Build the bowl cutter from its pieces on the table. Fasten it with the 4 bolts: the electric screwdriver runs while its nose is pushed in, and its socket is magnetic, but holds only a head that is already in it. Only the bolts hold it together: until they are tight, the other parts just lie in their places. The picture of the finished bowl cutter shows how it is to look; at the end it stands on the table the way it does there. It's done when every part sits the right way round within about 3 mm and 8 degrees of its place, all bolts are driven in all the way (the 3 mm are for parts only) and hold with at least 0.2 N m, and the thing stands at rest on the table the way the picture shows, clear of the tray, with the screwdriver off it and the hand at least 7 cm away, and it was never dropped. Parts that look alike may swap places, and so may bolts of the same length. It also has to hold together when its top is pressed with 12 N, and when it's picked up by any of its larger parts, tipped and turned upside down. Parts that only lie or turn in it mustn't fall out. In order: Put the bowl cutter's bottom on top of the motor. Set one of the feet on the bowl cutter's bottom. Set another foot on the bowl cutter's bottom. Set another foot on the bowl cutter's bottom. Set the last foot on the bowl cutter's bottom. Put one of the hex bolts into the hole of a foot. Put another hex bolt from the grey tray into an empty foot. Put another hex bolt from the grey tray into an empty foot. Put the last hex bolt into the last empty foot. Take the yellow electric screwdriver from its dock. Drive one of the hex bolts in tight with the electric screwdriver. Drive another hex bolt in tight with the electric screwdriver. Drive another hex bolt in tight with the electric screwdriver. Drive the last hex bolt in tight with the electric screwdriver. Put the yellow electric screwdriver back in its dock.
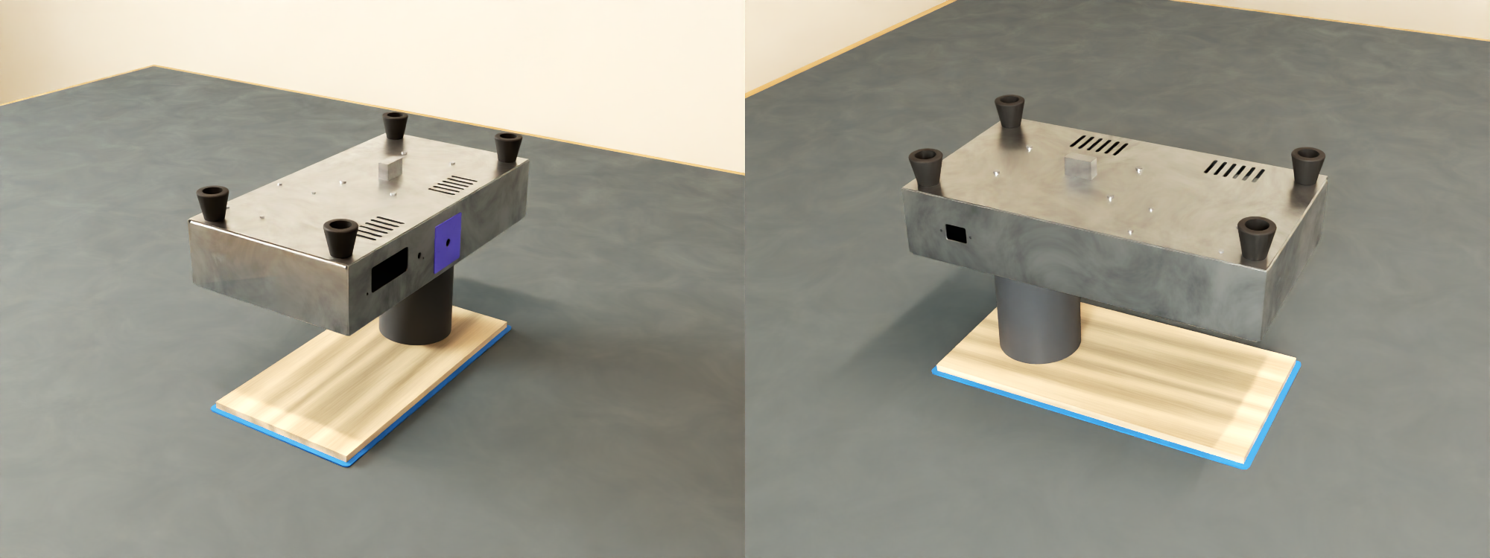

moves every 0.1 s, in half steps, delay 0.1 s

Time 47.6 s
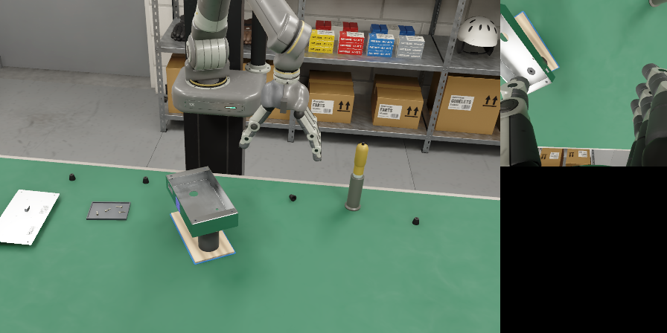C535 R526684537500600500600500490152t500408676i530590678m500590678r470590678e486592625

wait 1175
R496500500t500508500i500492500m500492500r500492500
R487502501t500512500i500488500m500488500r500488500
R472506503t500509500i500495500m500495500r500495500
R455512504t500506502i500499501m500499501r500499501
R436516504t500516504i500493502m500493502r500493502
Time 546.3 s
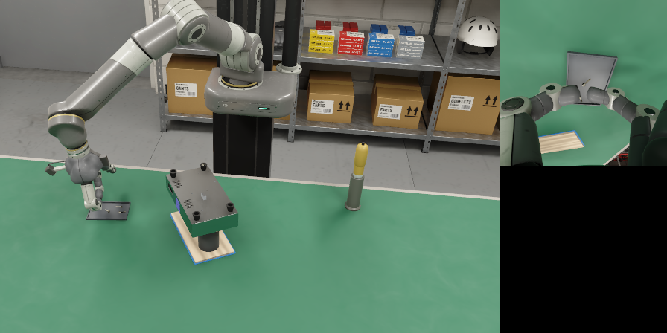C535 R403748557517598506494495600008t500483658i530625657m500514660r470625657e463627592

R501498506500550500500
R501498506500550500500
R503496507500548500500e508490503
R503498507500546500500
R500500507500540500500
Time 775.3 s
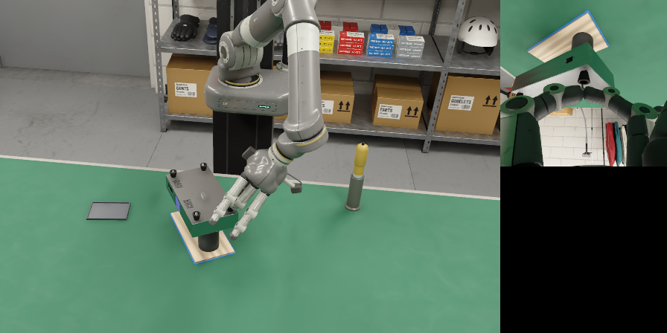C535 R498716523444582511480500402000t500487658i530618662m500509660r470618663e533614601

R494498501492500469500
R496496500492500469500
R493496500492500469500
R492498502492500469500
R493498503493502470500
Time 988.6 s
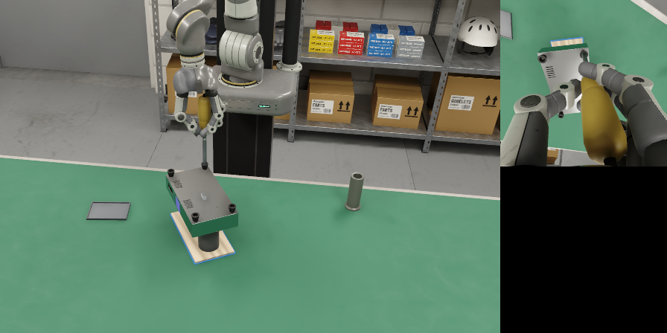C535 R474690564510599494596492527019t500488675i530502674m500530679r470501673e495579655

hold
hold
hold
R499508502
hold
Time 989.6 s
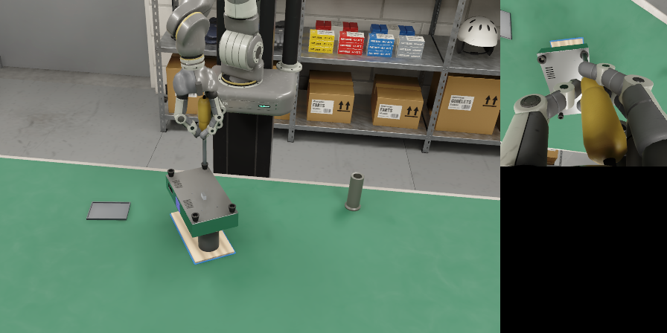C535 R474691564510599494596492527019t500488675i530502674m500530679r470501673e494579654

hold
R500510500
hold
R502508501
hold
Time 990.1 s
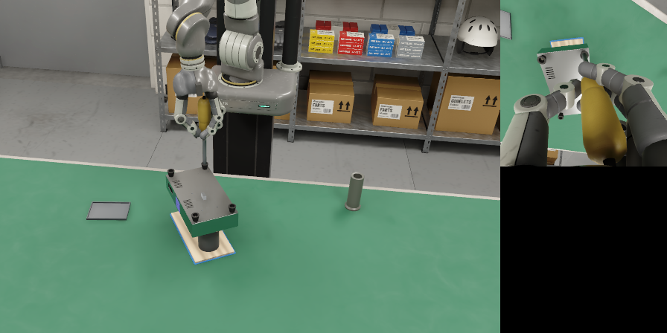C535 R474691564510599494596492527019t500488675i530502674m500529679r470501673e494579654

hold
R502510501
hold
hold
hold
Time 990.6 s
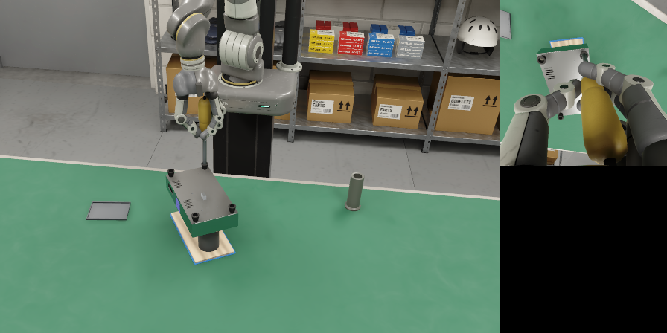C535 R474691564510599494596492527019t500488675i530502674m500529679r470501673e494579654

hold
hold
R499508502
hold
hold
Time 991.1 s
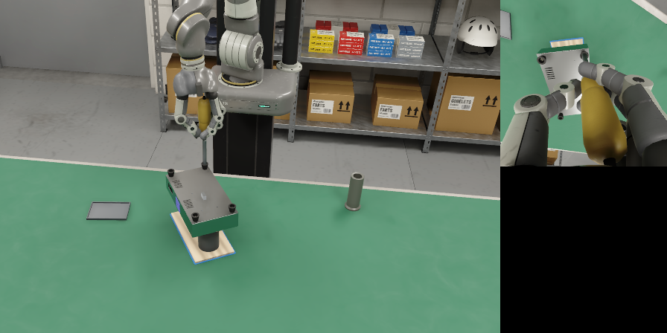C535 R474691564510599494596492527019t500488675i530502674m500529679r470501673e494579654

R502508501
hold
hold
R502510501
hold
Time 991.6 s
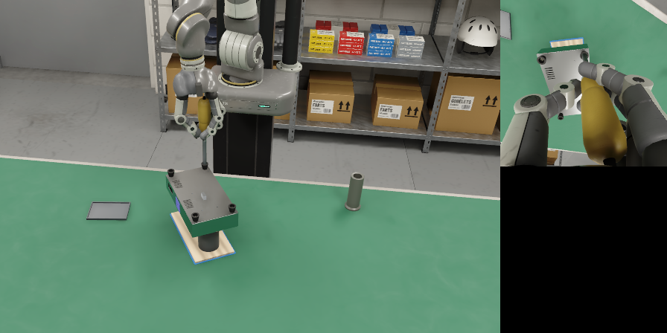C535 R474691564510599494596492527019t500488675i530502674m500529679r470501673e494579654

hold
hold
R501510503
hold
hold
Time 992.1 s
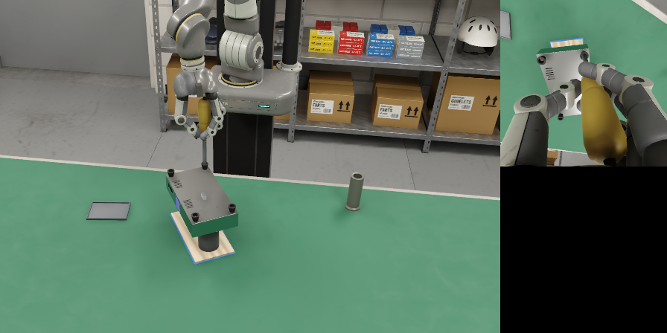C535 R474692564510599494596492527019t500488675i530502674m500529679r470501673e494580654

hold
R502510501
hold
hold
hold
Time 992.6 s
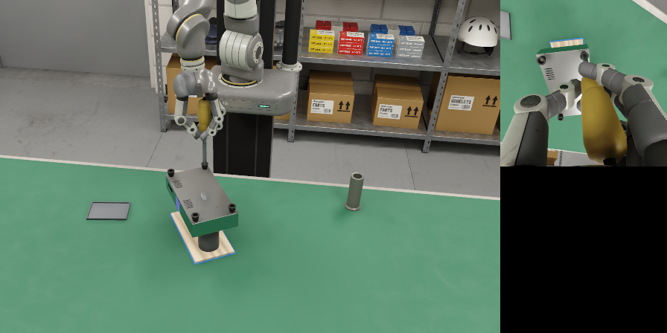C535 R474692564510599494596492527019t500488675i530502674m500529679r470501673e494580654

hold
R502510501
hold
hold
hold
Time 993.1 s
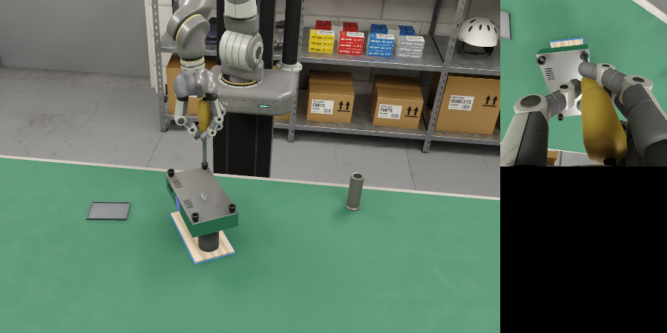C535 R474692564510599494596492527019t500488675i530502674m500529679r470501673e494580654

hold
R502510501
hold
Ri500506503
hold
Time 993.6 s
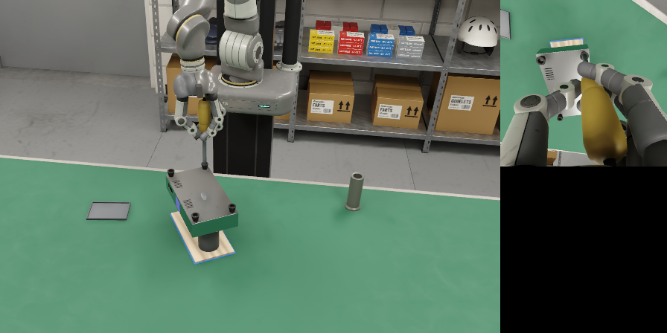C535 R474692564510599494596492528019t500488675i530500673m500530679r470501673e494580654

Ri500505502
hold
R501510503
hold
hold
hold
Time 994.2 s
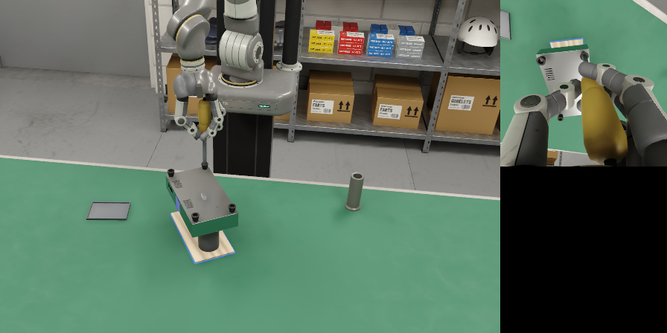C535 R474692564510599494596492527019t500488675i530502673m500530679r470501673e494580654

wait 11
Ri500505503
R500508500
R500504500
R502502501
R501500503
R501498503
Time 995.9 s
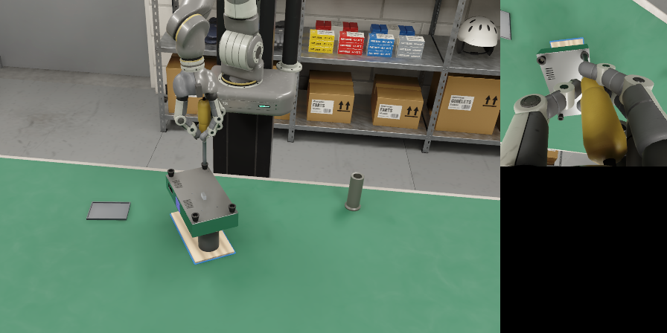C535 R474692564510599494596492527019t500488675i530502673m500530679r470501673e494580654

hold
hold
R500506500
R500510500
R500514500
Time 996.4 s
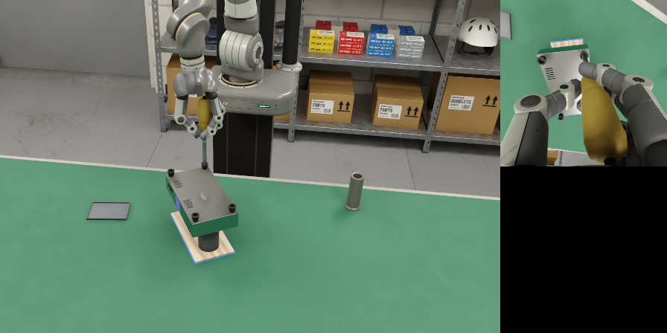C535 R474692564510599494596492527019t500488675i530502674m500530679r470501673e494579654

R502514501
hold
hold
hold
hold
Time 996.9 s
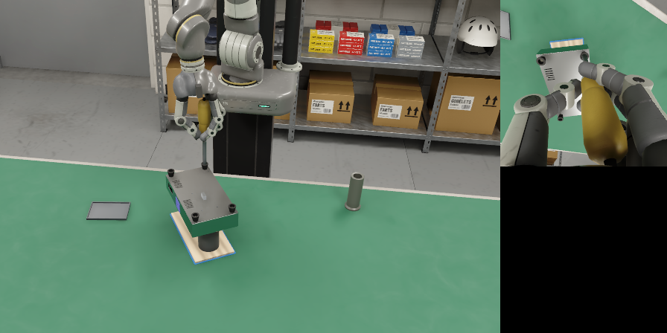C535 R474692564510599494596492527019t500488675i530502674m500529679r470501673e494580654

hold
hold
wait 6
R502508501
R502504501
R502500501
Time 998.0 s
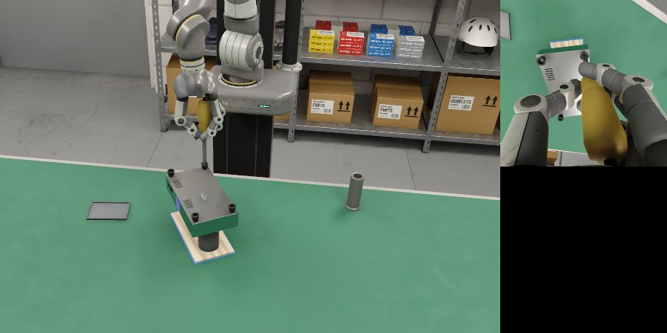C535 R474692564510599494596492527019t500488675i530502674m500529679r470501673e494580654

R502494501
R500490500
R500484500
R500474500
R501472498
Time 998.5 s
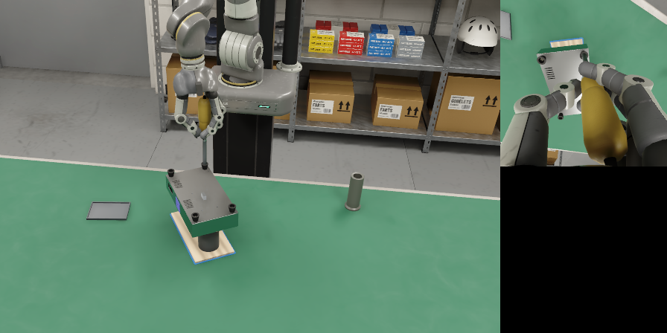C535 R474690564510599494596492527019t500488675i530502674m500529679r470501673e494579655

R502476494
R501480491
R502486494
R502490497
Ri500504502
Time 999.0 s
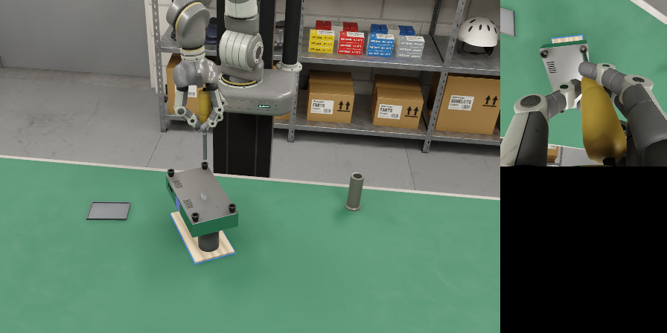C535 R474684563510599494596492527019t500488675i530502674m500529679r470501673e495579656

hold
hold
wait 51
R504498500
R513500501500498500500
R529500502
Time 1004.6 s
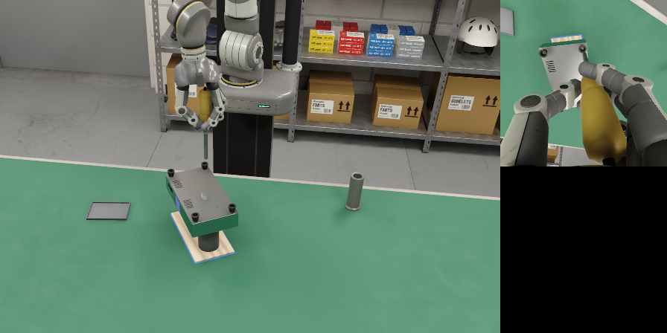C535 R475684563510599494596492527019t500488676i530502674m500529679r470501673e495579656

R547502504500496500500
R568502505500494500500
R588504506500494500500
R597504507500494500500
R597504507500492500500
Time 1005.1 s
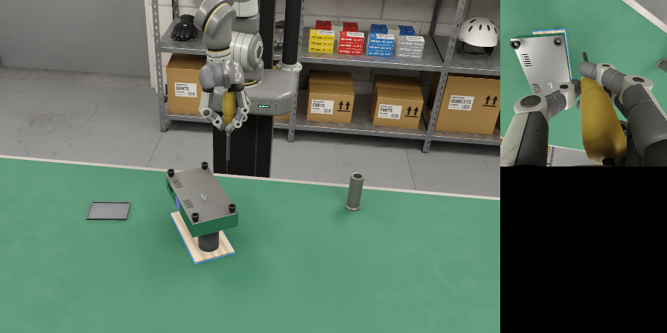C535 R493685564510599494595492531019t500488676i530502674m500529679r470501673e498579659

R596504506501492498500
R596504509501492498500
R598504510500492500500
R601502509500492500500
R599502508499492497500
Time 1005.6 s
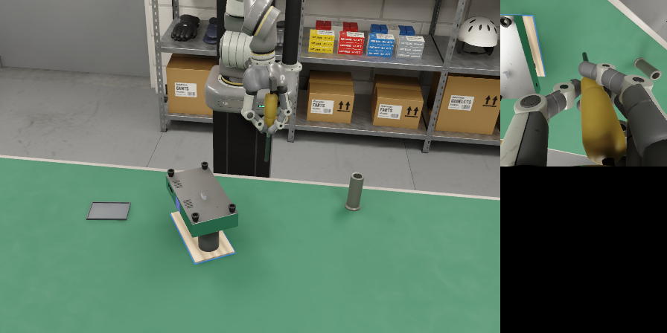C535 R521687566510599495592493538019t500488676i530502674m500529679r470501673e501579660

R598504506499494497500
R597504507501494498500
R597504507501492498500
R598506506499492497500
R598504503498492499500
